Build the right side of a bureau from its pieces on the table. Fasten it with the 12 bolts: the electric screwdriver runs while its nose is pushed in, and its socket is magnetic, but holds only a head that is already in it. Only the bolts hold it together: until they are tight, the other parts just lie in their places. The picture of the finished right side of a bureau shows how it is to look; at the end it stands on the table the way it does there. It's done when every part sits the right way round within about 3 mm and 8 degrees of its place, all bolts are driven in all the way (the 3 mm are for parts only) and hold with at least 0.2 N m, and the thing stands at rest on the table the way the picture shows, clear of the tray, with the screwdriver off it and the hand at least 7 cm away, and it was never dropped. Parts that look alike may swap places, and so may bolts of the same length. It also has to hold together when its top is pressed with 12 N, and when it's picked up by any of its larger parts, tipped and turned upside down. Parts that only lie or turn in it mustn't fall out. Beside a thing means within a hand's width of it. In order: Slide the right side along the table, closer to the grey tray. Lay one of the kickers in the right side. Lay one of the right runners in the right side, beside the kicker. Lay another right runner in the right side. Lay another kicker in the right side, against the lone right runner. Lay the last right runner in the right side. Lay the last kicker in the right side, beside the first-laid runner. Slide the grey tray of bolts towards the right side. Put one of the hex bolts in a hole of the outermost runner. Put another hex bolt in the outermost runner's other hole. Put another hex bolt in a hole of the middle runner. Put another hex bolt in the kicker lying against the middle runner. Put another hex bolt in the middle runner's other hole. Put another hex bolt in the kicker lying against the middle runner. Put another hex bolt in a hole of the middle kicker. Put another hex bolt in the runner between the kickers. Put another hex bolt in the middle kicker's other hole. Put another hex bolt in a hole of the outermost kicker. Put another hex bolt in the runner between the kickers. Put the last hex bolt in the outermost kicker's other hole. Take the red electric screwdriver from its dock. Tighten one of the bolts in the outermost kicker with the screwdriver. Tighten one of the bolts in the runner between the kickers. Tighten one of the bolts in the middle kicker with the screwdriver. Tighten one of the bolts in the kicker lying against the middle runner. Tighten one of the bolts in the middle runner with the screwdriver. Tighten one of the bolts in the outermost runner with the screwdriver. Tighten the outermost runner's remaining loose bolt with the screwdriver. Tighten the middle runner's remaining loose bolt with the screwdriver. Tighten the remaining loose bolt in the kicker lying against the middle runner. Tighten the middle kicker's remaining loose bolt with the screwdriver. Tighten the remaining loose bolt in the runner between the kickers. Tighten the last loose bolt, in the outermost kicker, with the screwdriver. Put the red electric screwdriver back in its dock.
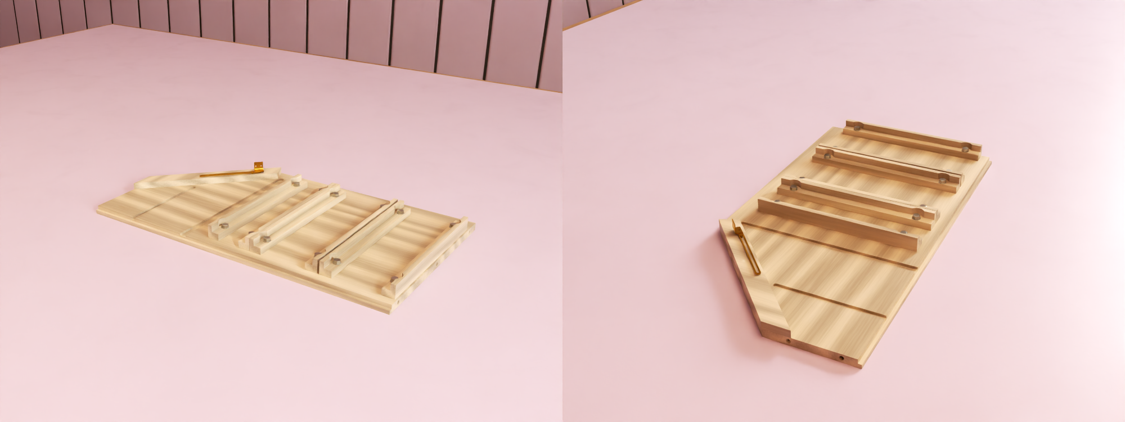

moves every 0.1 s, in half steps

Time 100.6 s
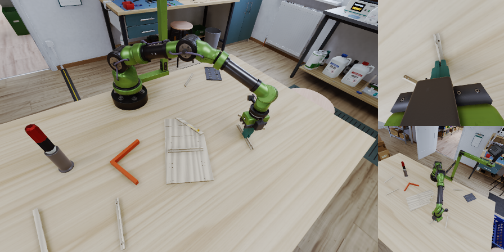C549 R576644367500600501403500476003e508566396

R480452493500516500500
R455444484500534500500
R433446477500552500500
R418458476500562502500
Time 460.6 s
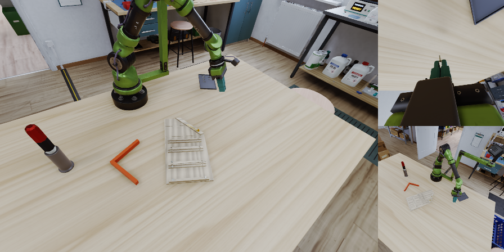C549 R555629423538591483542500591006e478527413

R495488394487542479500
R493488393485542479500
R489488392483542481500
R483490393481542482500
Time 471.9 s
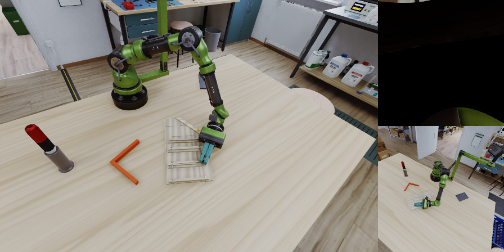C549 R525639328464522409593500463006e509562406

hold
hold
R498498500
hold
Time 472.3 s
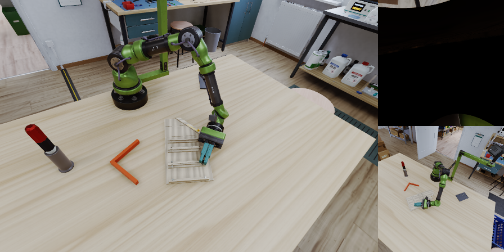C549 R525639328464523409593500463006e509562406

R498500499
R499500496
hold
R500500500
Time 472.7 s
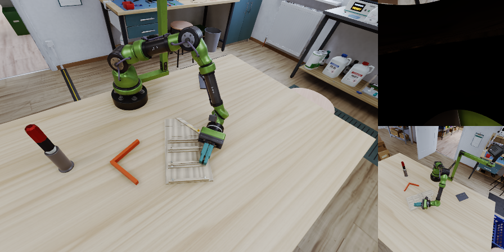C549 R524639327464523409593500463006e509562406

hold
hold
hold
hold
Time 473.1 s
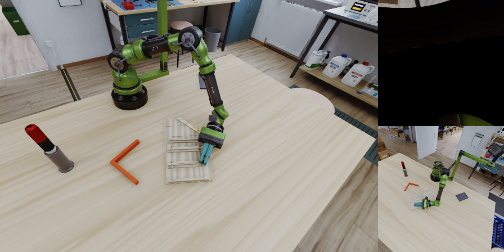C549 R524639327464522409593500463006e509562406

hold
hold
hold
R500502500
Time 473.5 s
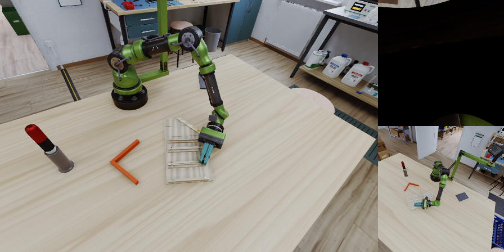C549 R524639327464522409593500463006e509562406

R498502499
hold
hold
R500502500
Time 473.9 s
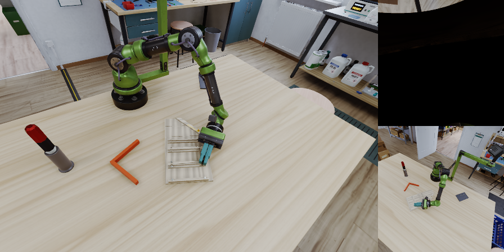C549 R524639327464523409593500463006e509562406

hold
hold
hold
hold
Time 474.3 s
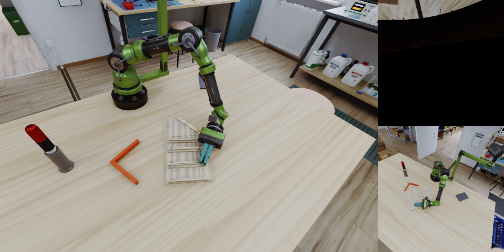C549 R524639327464522409593500463006e509562406

R500500500500500500514
R500500500500500500506
hold
hold
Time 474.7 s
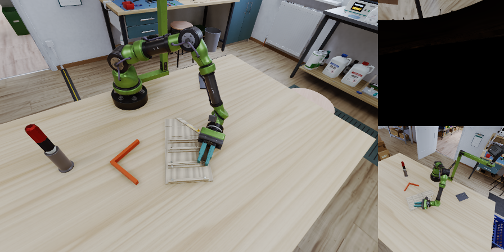C549 R524639327464522409593500463020e509563406

hold
hold
R500500500500500500505
R498494500
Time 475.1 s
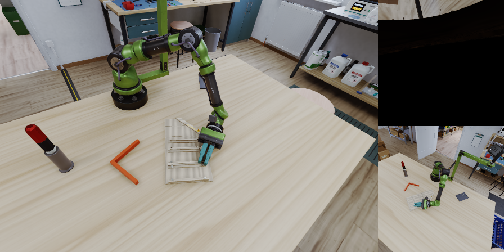C549 R524639327464522409593500463012e509563406

R496488501500500500510
R498484500
R498484500
R498488500
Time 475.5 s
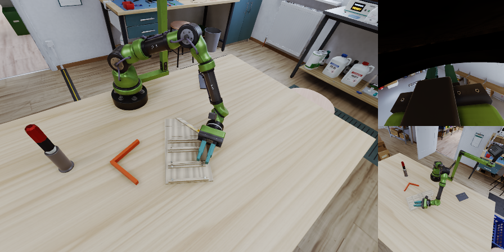C549 R524636328464523409593500463022e508560407

hold
hold
hold
hold
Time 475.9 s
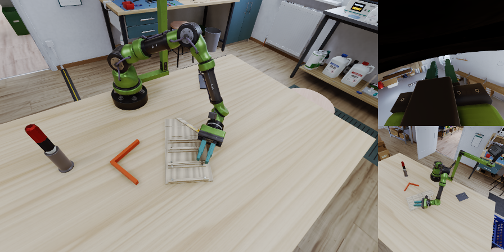C549 R524636328464522409593500463022e508559407

hold
hold
hold
hold
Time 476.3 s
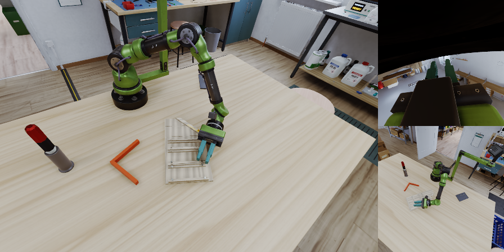C549 R524636328464522409593500463022e508559407

hold
hold
hold
hold
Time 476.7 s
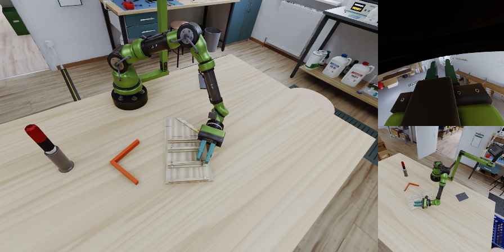C549 R524636328464522409593500463022e508559407

hold
hold
hold
hold
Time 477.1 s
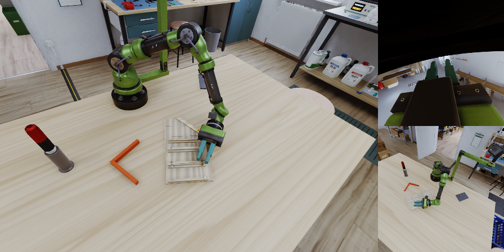C549 R524636328464522409593500463022e508559407

hold
hold
hold
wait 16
R500500502
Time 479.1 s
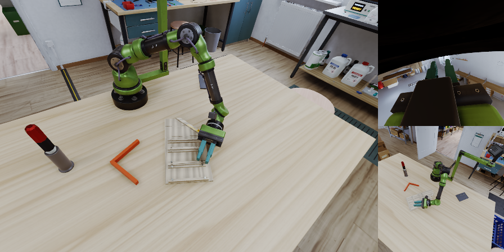C549 R524636328464522409593500463022e508559407

R503494512507500496500
R508486527515500492500
R518478549530500489500
R526474574543500483500
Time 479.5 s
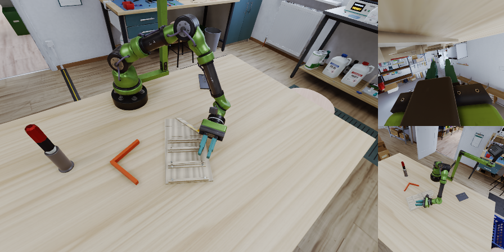C549 R526633334466535413593500463022e503552407

R528474592552504477500
R526480601556510476500
R527486607556516474500
R528490610553522473500
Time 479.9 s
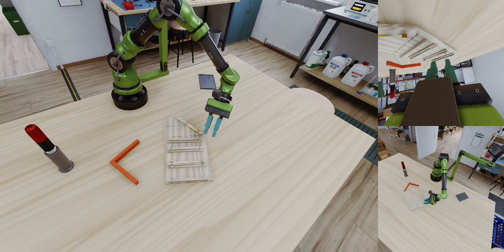C549 R532628355471571436591499458022e491537406

R527494615551528471500
R524498618550532470500
R522502616546534468500
R519504615540536468500
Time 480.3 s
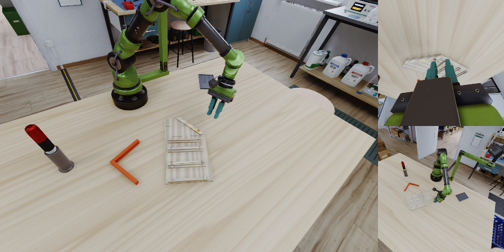C549 R537627380480594472579498439022e484532405

R515506616536536469500
R511506615530534472500
R508506613524534478500
R508508611517534484500
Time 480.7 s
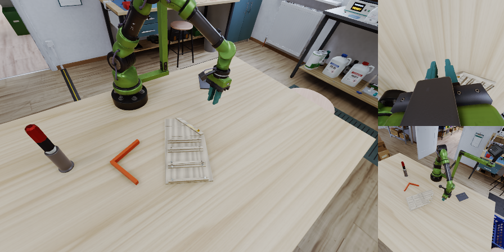C549 R540628404496600496560499420022e478527407

R505508608508532490500
R500506605503530495500
R496508604502530500500
R492510603502532500500
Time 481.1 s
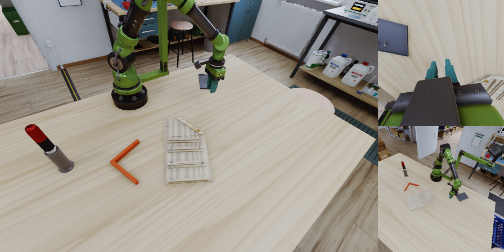C549 R540630428500600500540500408022e478527415

R490512603500532500500
R488514604500532500500
R487518602500532500500e522512530
R485522600502534500500e529518518
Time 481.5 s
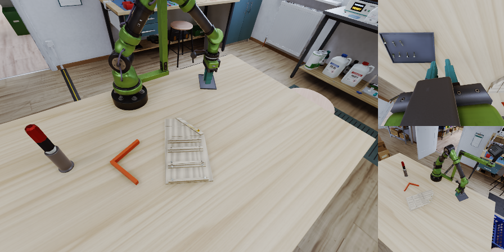C549 R538632447500600500520500402022e482528423

R484526596502534500500e532524515
R483528591500532500500e535526516
R487530565500524500500e533526511
R492528537502514500500e527522500
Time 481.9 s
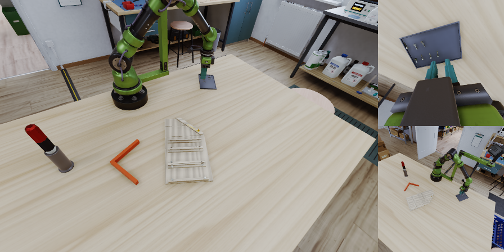C549 R534639468500600500495500400022e489534427

R497520515
hold
hold
hold
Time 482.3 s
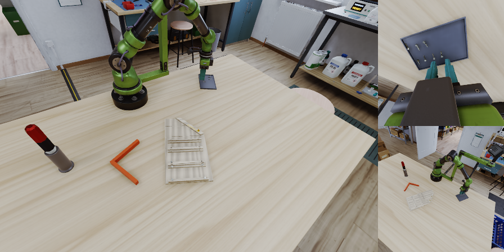C549 R533641470500600501493501400022e491535427

hold
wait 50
R500502498500500502491
R501510496500500510500
R501516494501500514490
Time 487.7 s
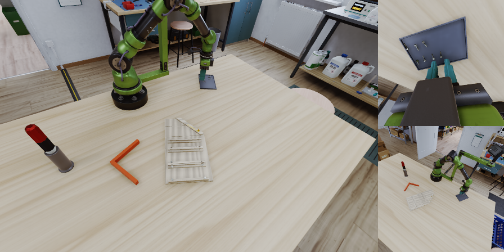C549 R533642470497600501493500400013e492537426

R501518496500500510500
R501514498
R500512498
R500510498
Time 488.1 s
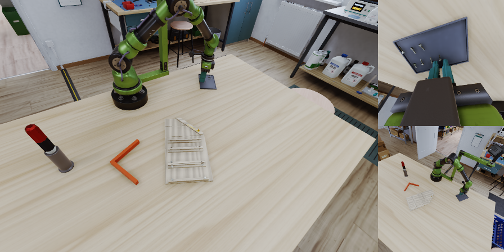C549 R534645469492600501493500400012e495539426

R502508500
R502506500
hold
R502504500500498500488
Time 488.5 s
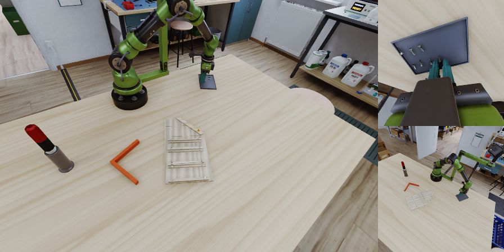C549 R534646469492600501493500400012e496540426

hold
hold
hold
R501504504
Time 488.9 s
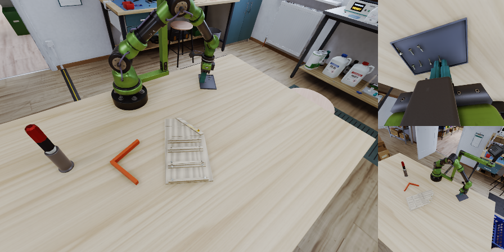C549 R534646469492600500493500400007e496540426

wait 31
R500502502
R499488502
R500472500
R504460483500494500500
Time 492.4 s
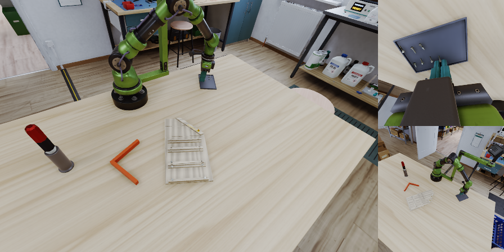C549 R534643469492600501494500400006e494539425

R510456463500488500500
R514462437500478500500
R519470415500470500500
R520476405500466500500
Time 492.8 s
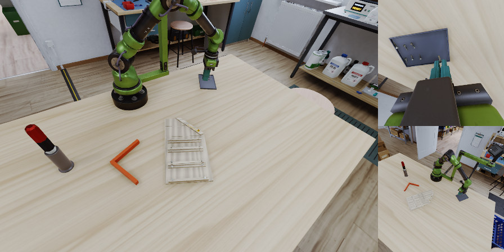C549 R537635456493600500509501400006e490534418

R518480403500466500500
R516484402498468500500e484496450
R515488400498468500500
R513490398500468500500
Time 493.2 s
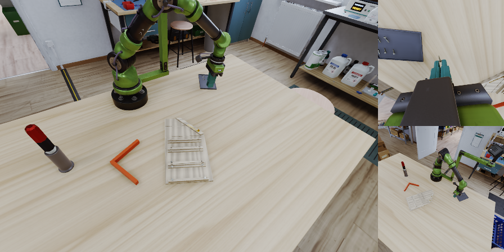C549 R540632437493600498530500405006e486533407

R511492399500468500500
R507492400498468500500
R505494400497468503500
R505494398494468508500
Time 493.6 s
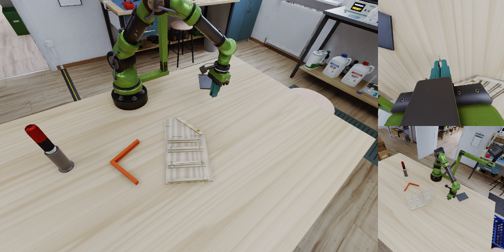C549 R542630413493600496555500416006e482532399

R502494397489468513500
R500492395481466517500
R499494391475466523500
R496494390467466526500
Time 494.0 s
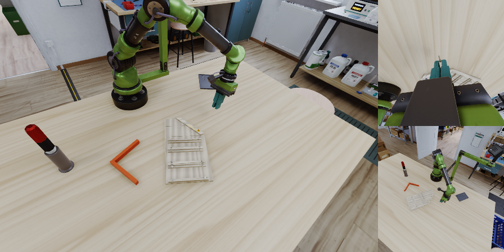C549 R542628390483597481574499432006e484536395

R494494390464464529500
R490492389457462529500
R488494388453464528500
R486498388448470525500
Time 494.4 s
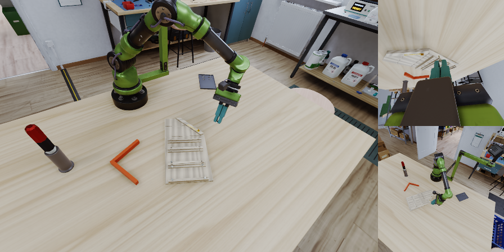C549 R540627365474581448589499455006e490539398

R482502391446474523500
R479508396446480523500
R480514398445488521500e544550502
R477520405445492519500
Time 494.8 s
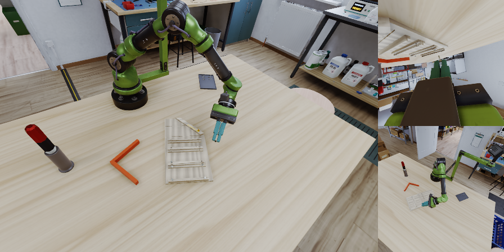C549 R537628345472554420594500467006e497547399

R479524419450496516500
R485526446465498510500
R494524473482498504500
R498516490
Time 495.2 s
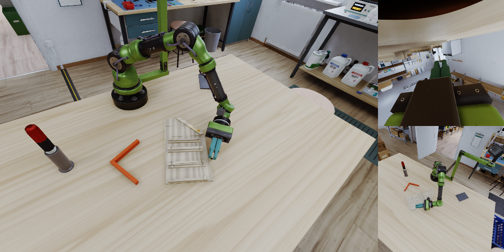C549 R532634329470523407595501469006e505559399

R500506500498500499500
R500502502
R500502502500500500500
R500500500
hold
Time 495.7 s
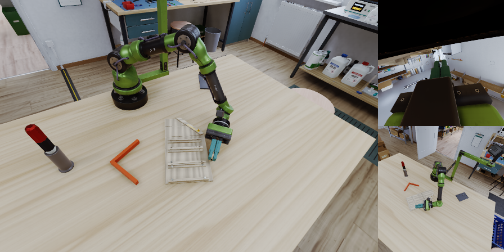C549 R532635329470522407595500469006e506560399

R500500500
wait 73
R496500501
R484500504
R473502506
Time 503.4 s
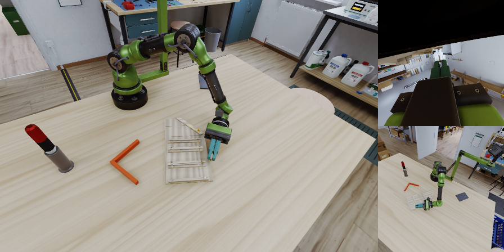C549 R531635330470522407595500469006e506559399

R467504510
R469504509
R479508505
R488514503
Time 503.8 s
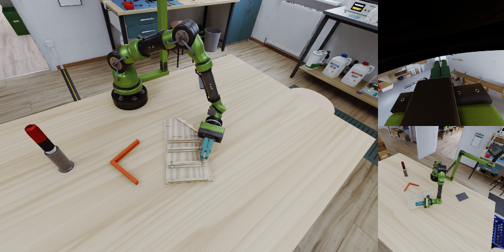C549 R525636331470522407595500470006e504557399

R494512501
R498508500
R500506500
R500506500
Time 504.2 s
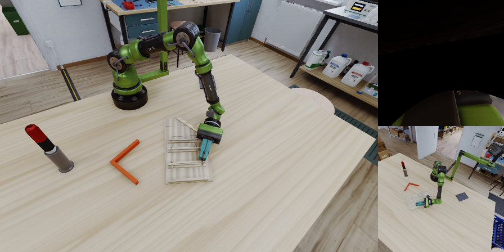C549 R524638331470522407595500469006e505558399

R500506500
hold
R500502500
hold
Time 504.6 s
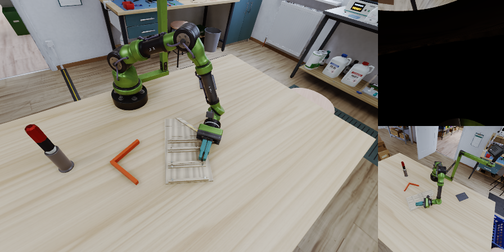C549 R524639331470522407595500469006e505559399

hold
hold
hold
hold
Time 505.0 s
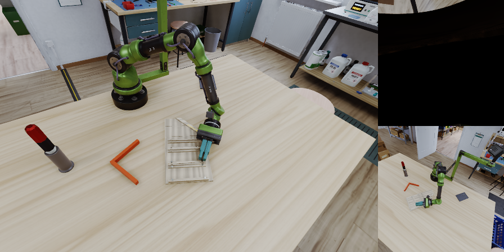C549 R524639331470522407595500469006e505559399

hold
R500502502
hold
hold
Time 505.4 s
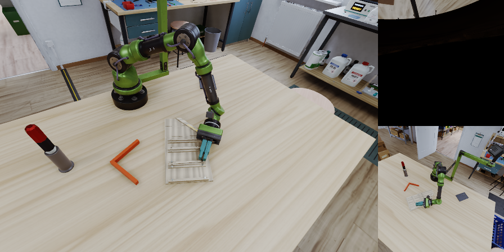C549 R524639332470522407595500469006e505559399

R500502500
hold
hold
hold
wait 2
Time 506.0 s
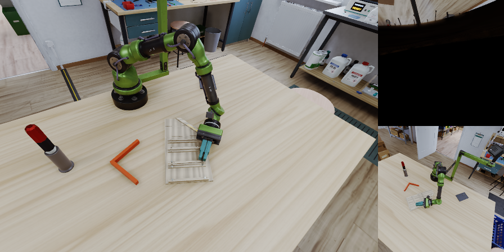C549 R524639332470522407595500469006e506559399

hold
R500500500500500500514
R500500500500500500506
hold
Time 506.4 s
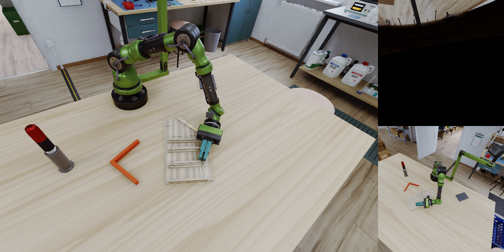C549 R524639332470522407595500469006e506559399

hold
hold
hold
hold
